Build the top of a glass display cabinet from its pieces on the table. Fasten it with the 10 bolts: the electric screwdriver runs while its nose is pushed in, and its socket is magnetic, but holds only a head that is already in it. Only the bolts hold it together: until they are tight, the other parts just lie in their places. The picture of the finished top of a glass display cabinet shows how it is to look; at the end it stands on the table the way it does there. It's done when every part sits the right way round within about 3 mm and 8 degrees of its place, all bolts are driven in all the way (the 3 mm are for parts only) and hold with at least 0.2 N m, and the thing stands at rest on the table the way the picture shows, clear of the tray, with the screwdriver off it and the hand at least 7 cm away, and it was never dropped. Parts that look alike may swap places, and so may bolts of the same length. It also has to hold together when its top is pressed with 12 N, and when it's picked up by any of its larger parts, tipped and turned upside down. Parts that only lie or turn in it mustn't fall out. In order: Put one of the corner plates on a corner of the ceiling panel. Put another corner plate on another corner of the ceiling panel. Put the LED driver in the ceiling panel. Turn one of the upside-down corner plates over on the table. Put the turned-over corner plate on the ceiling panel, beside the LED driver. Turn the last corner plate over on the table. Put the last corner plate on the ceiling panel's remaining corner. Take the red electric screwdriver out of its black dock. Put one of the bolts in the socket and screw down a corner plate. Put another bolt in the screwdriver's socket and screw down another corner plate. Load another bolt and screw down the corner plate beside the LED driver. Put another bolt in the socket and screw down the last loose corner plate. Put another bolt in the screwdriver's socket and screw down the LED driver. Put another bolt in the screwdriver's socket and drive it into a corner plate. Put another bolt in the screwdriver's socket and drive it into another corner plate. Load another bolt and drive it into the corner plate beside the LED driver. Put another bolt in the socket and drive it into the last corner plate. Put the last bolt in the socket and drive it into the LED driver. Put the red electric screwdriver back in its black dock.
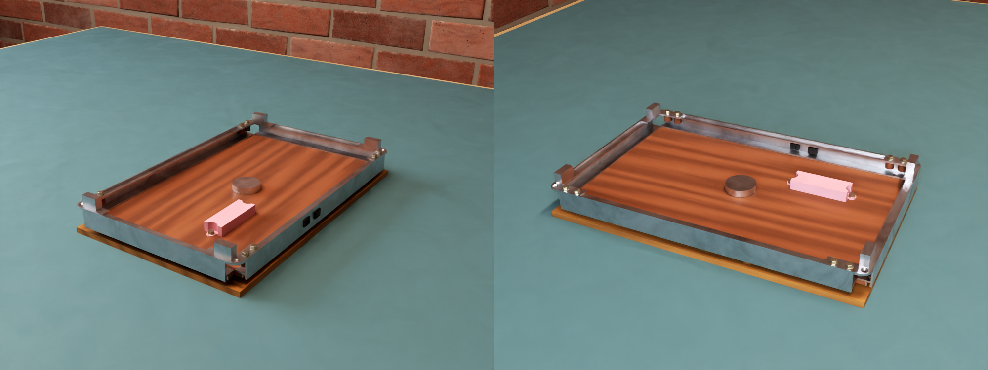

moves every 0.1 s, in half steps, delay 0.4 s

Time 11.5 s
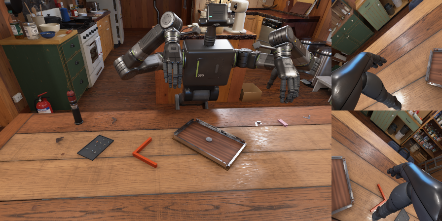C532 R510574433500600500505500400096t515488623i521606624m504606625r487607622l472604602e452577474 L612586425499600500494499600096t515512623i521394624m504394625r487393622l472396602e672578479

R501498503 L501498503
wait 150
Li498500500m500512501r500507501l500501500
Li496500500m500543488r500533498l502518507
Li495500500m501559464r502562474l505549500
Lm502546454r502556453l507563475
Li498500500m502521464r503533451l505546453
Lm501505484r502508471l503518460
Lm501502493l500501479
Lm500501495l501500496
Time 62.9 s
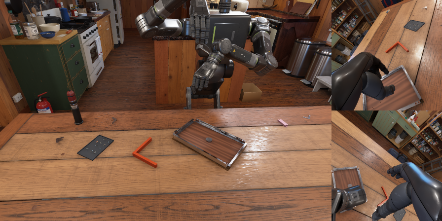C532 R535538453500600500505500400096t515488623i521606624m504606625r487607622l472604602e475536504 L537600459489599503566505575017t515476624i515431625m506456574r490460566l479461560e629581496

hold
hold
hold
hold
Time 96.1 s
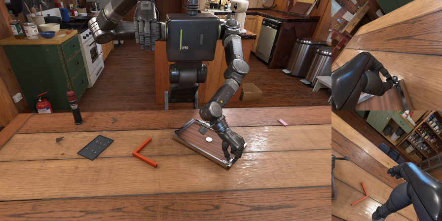C532 R486539433500600500506500400096t515488623i521606624m504606625r487607622l472604602e427536484 L569647392511599491422514561000t515464624i516446626m506455565r490457557l478459552e587583476

hold
L496500505
hold
L497502507501502503500
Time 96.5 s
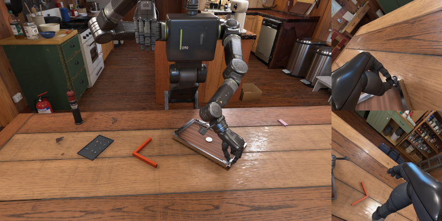C532 R486539433500600500506500400096t515488623i521606624m504606625r487607622l472604602e427536484 L568647391511599491422514561000t514464624i516446626m506455565r490457557l478459552e585583476

L497502505503502504500t502493498
L498500504505500504500
L499500502505500504500
L499500502504500506500
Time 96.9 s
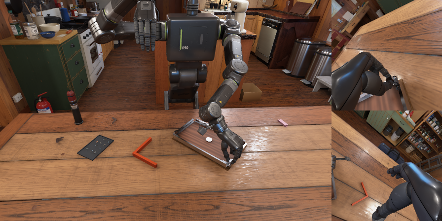C532 R486539433500600500506500400096t515488623i521606624m504606625r487607622l472604602e427536484 L568647391511599491422514561000t515464624i516446626m506455565r490457557l478459552e585583476

hold
hold
hold
L498500504
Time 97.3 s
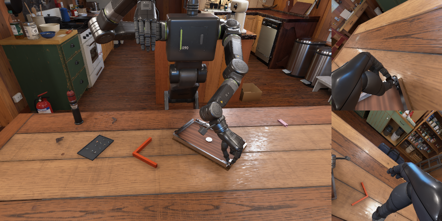C532 R486539433500600500506500400096t515488623i521606624m504606625r487607622l472604602e427536484 L568647392508599493422511562000t515463624i516445626m506455565r490457557l478459552e585583476

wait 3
Le476538522
Lt501494499
hold
Lt500497499
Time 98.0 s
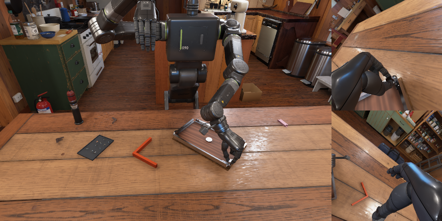C532 R486539433500600500506500400096t515488623i521606624m504606625r487607622l472604602e427536484 L568647392507600494422509562000t515463624i516445626m506455565r490457557l478459552e586582476

hold
hold
hold
hold
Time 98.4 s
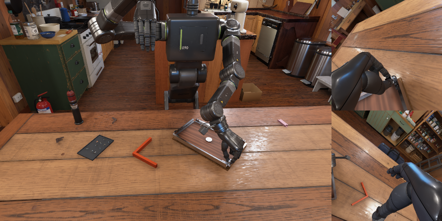C532 R486539433500600500505500400096t515488623i521606624m504606625r487607622l472604602e427536484 L567647391506600494422509562000t516460624i516447625m506455565r490457557l478459552e583587479

Lt500496499i501506498
hold
Lt500497499i501505498
Lt500499500i500502500
Lt500501500i500499500
Lt500502500i500499500
Lt500502500i500498500
Lt500503500i500498500
